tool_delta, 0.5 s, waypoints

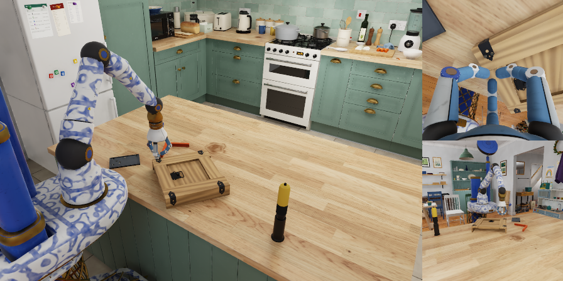R -243 769 1226, 0 100 0, 82 0 -57, 13, tips 0 -14 133, 13 7 133, -13 7 133. Base. Camera 868, 0 49 87, 100 0 0

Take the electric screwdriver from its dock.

R500500499500500500629t500433514i557533514m444533514 B500500500
